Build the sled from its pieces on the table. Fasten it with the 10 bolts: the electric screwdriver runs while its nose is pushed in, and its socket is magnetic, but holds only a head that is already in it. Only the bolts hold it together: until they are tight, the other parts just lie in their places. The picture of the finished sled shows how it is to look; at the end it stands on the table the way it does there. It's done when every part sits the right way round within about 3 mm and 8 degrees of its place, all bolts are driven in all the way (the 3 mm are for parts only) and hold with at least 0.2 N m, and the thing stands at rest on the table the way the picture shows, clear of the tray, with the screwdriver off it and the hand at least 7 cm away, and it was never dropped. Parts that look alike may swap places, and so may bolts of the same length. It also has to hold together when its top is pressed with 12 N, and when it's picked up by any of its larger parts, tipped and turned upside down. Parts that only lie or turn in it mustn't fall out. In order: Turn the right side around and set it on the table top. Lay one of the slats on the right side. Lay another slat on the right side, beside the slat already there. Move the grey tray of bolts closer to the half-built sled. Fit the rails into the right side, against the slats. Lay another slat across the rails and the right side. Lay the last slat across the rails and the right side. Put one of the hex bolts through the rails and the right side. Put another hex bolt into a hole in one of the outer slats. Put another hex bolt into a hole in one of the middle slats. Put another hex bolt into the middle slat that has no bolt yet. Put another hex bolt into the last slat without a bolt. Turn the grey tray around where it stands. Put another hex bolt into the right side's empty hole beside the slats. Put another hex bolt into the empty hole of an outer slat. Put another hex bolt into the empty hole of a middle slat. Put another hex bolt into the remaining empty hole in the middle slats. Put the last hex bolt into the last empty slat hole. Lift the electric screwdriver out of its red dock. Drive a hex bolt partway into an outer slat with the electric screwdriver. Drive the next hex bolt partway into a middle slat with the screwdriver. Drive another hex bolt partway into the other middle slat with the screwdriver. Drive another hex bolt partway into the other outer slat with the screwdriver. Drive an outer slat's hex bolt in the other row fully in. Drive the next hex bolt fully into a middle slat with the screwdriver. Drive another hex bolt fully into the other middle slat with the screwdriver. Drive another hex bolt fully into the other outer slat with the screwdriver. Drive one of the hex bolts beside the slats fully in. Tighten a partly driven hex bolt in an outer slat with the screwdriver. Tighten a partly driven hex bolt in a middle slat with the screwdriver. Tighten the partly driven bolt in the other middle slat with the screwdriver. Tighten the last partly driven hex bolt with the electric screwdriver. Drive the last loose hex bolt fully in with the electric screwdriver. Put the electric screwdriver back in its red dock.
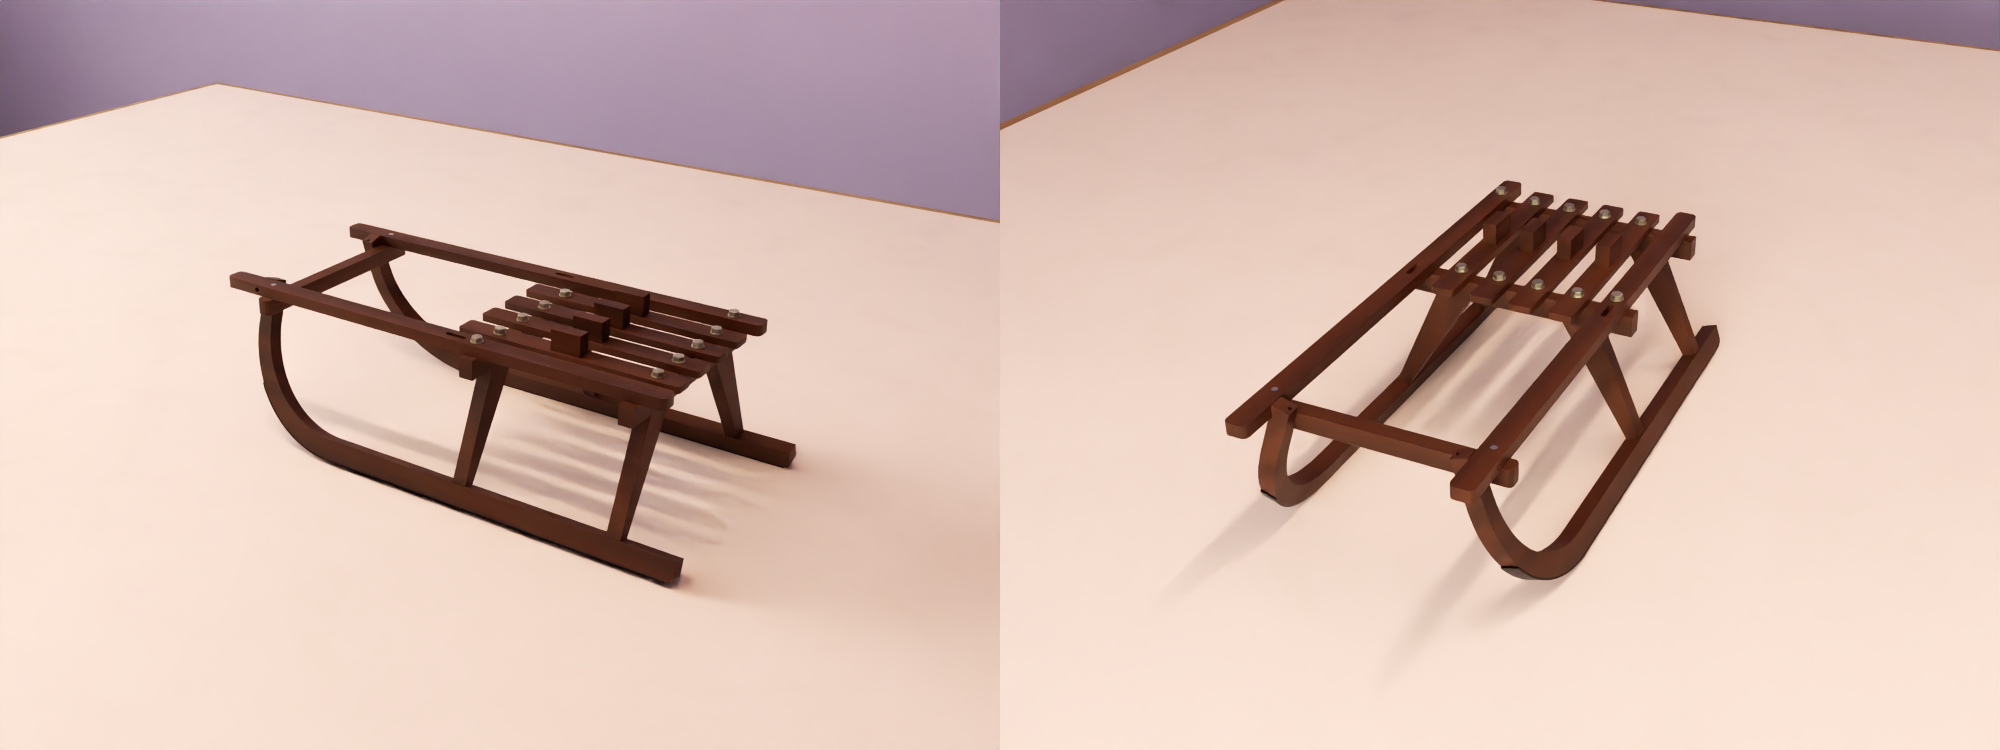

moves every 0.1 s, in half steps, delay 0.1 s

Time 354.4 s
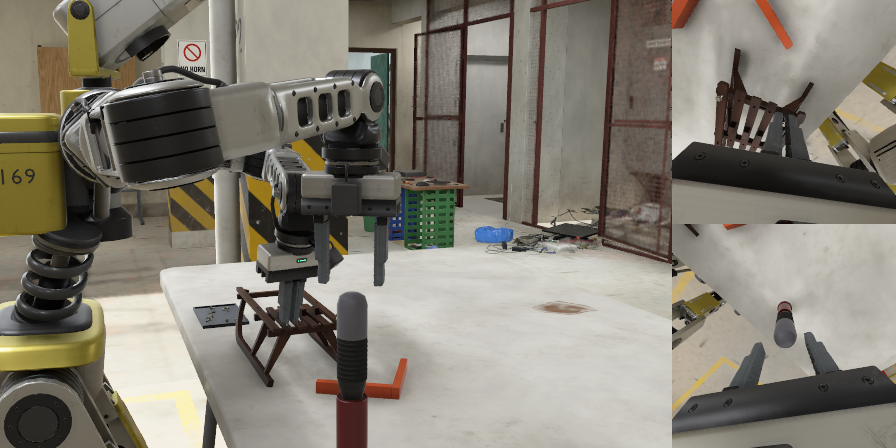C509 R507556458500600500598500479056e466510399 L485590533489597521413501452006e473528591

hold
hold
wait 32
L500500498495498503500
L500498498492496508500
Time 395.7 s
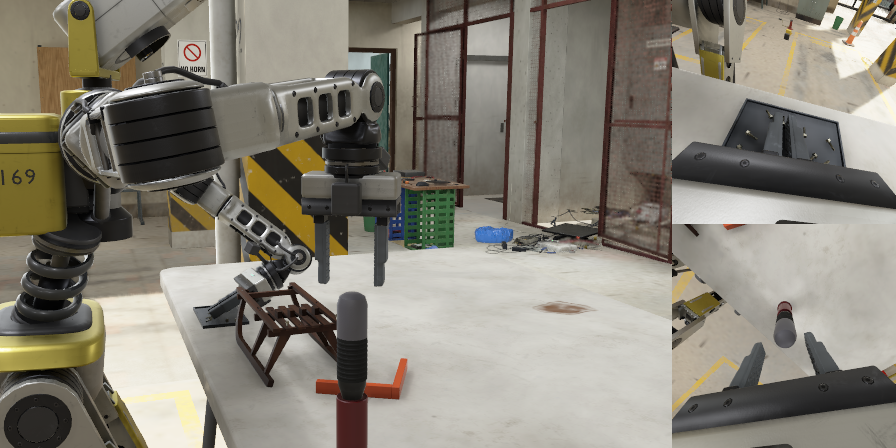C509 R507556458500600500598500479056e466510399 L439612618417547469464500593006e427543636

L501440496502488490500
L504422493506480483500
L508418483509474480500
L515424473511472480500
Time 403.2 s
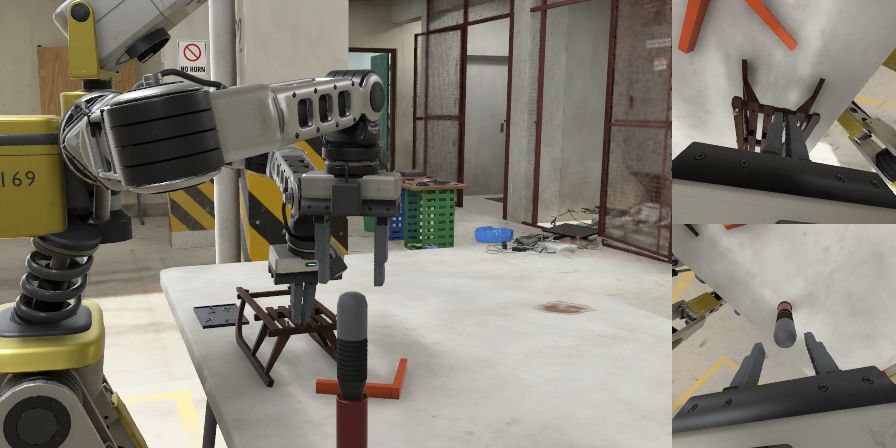C509 R507556458500600500598500479056e466510399 L490591535490595528405500468006e474525587

L500504500
L500504500
L500504500
L500504500
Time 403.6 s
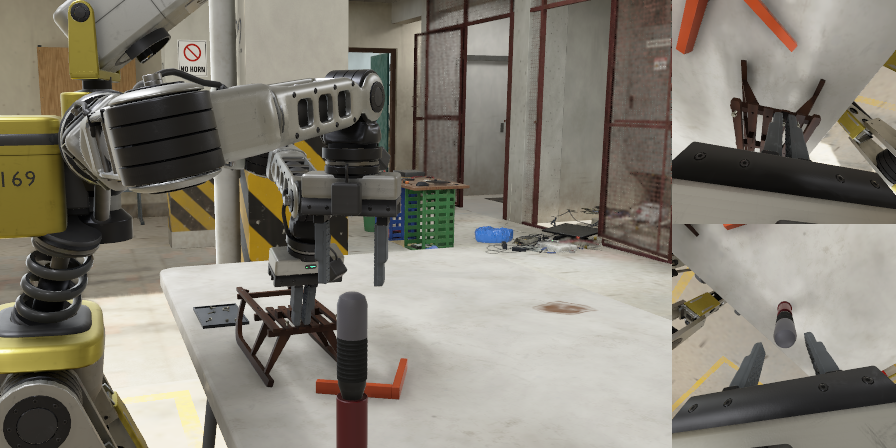C509 R507556458500600500598500479056e466510399 L490592535490595528405500469006e474526587

hold
L500502500
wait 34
L501502502500500498500
hold
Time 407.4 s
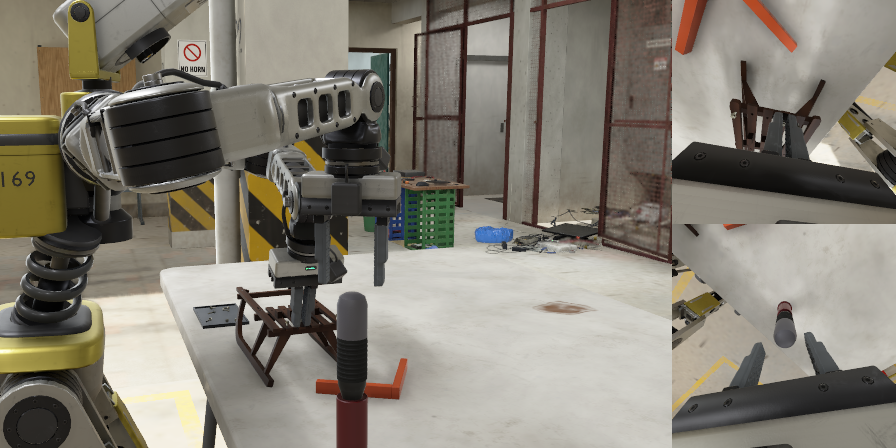C509 R507556458500600500598500479056e466510399 L490592535491595528405500469006e474526587

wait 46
L501502502
hold
hold
hold
hold
hold
hold
hold
hold
hold
hold
hold
hold
hold
hold
hold
hold
hold
hold
hold
hold
hold
hold
hold
L502502500500502498500
L502502499501502496500
hold
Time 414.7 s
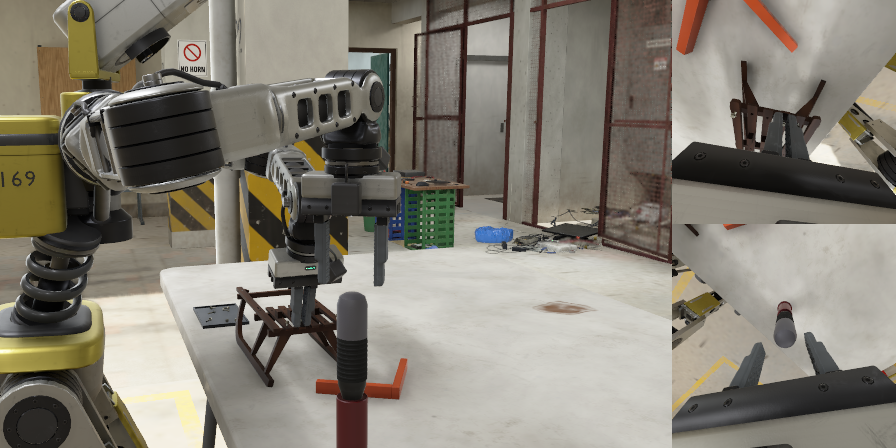C509 R507556458500600500598500479056e466510399 L490592535492595528405501469006e474526587

hold
hold
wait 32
L502500499500500498505
hold
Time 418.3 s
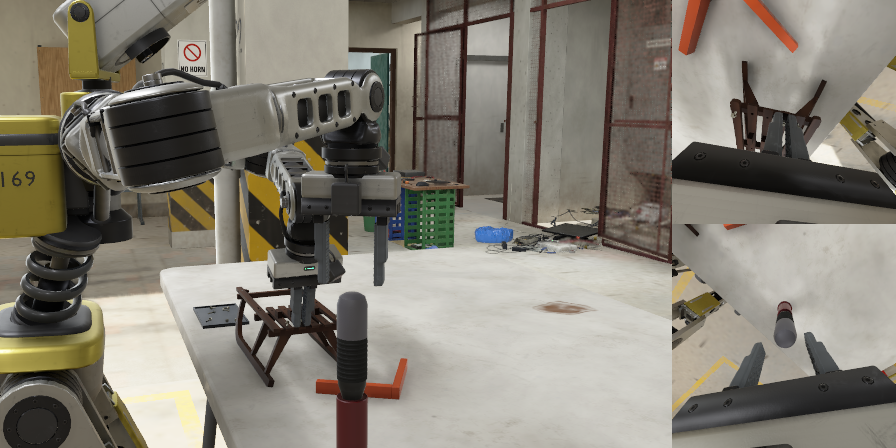C509 R507556458500600500598500479056e466510399 L490592535493595529405502469006e474526586

hold
L500500500
hold
hold
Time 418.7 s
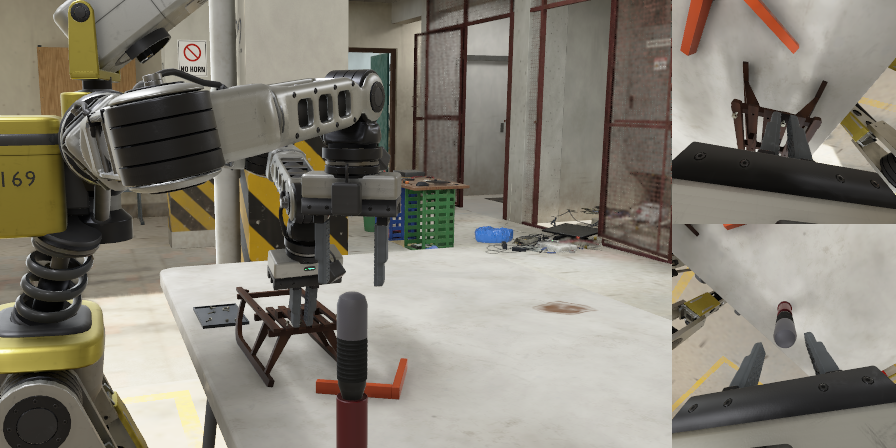C509 R507556458500600500598500479056e466510399 L490592534493595529405503469011e474525586

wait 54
L500494500
L500478500
L497460503496502499500
L487444517488508497500
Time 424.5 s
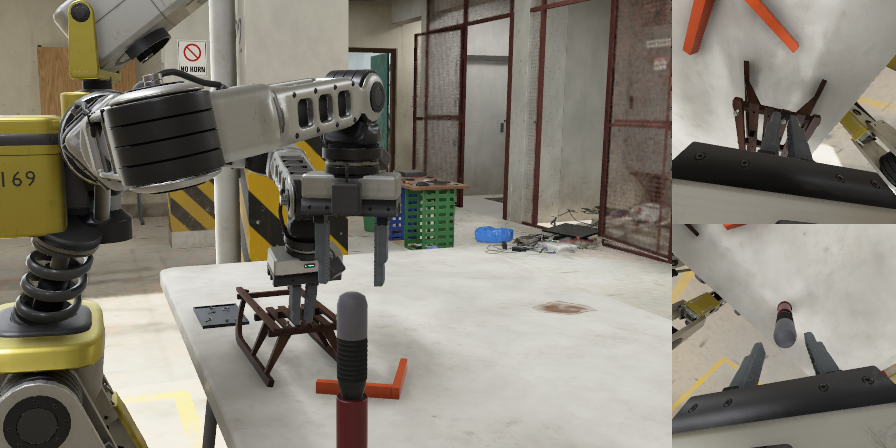C509 R508556458500600500598500479056e466510399 L490590534494595529405503469011e474524586

L476438537479514495500
L463456559474518496500
L454478571472518497500
L451496572470520497500
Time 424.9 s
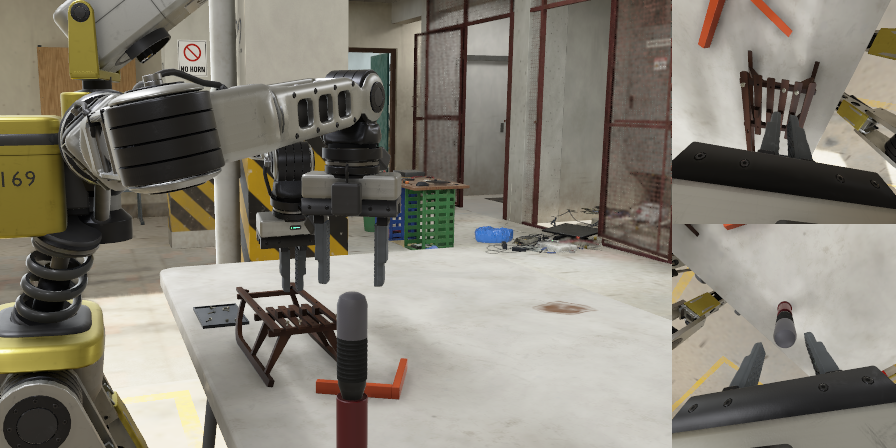C509 R507556458500600500598500479056e466511399 L485579542499599516402503478011e469519604

L454504571470520497500
L454508569469520499500
L457508566469520501506
L457508566469520501500
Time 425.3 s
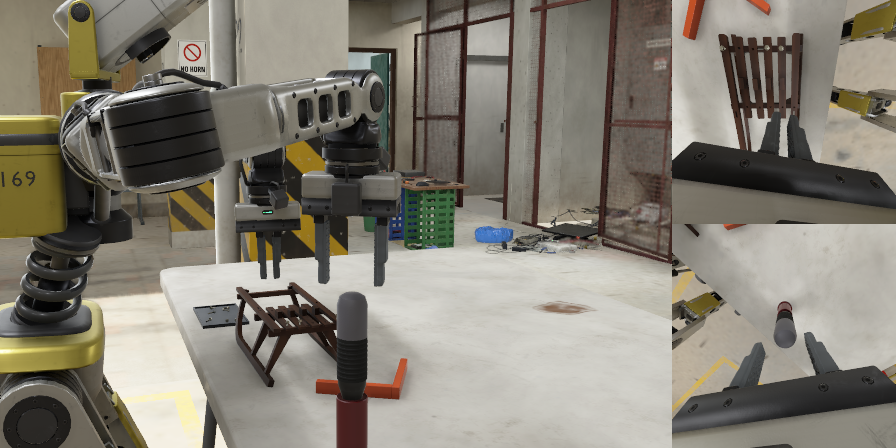C509 R507556458500600500598500479056e466511399 L474579558503600492400502493011e449522630

L457508566468520503500
L459510564470520503500e374494545
L461512565470520505500
L461510565470520505500
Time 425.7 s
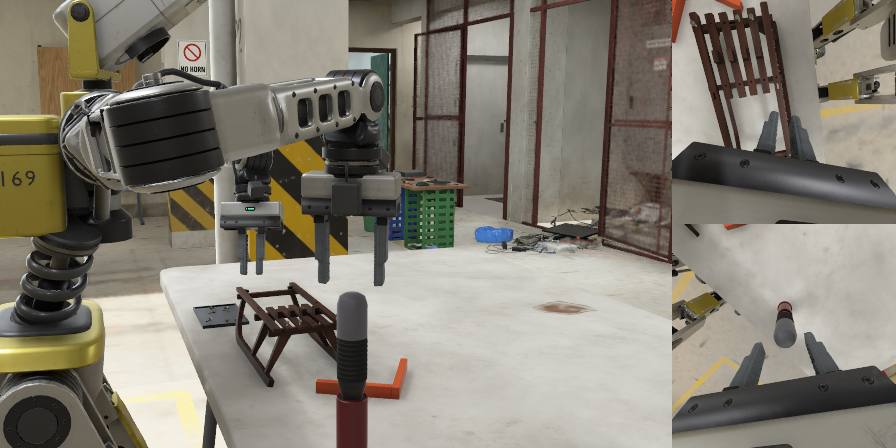C509 R507556458500600500598500479056e466510399 L465580572499595468400501508017e420523644

L461508565470520505500
L461506565471520507500
L459508564471522509500
L457508566469522509500
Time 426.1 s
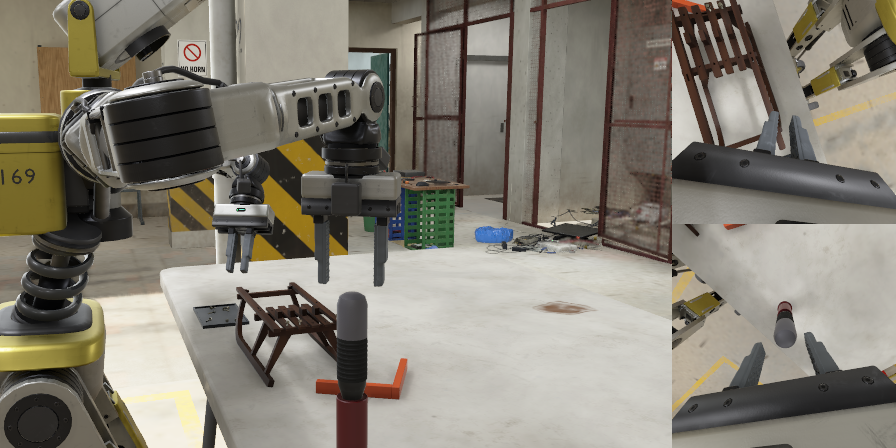C509 R507556458500600500598500479056e466510399 L457582586489585448402501522017e400521647

L457510568471522509500
L458516570472522512500
L458526568472520512500
L462544561472520514500
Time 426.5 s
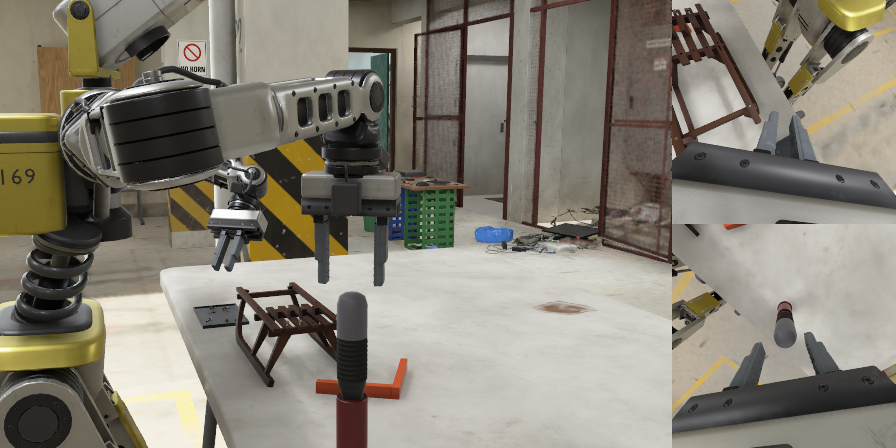C509 R507556458500600500598500479056e466510399 L447585602474570433407500537017e394521647

L469560550474520514500
L479570534478518513500
L489570518485516511500e560542490
L496558507492510506500
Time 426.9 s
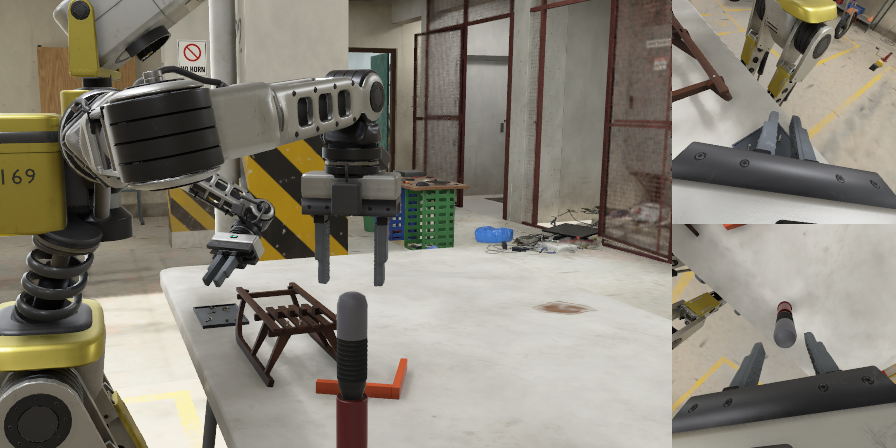C509 R507556458500600500598500479056e466510399 L440598613457550425413500550017e407531645

L501544502495506503500
L498536500
L500526500
L500514500
